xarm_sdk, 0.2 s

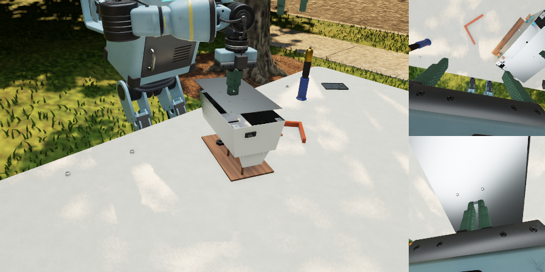R 542 -120 247, 1 -4 -100, 36 93 -3, 8. L 509 170 442, -1 0 -100, 0 -100 0, 110. Base. Camera 1162 -787 620, -64 58 -51, 66 75 1
right.set_servo_cartesian([542.0, -120.3, 246.9, -178.1, 1.4, 158.7])
right.set_gripper_position(59)
left.set_servo_cartesian([509.3, 169.8, 441.6, 179.7, 0.5, 0.0])
left.set_gripper_position(850)
base.move(0.0, 0.0, 0.0)

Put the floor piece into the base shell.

right.set_servo_cartesian([544.5, -103.7, 236.9, -177.4, 1.7, 158.8])
right.set_gripper_position(0)
left.set_servo_cartesian([508.5, 169.4, 442.8, 179.7, 0.4, 0.0])
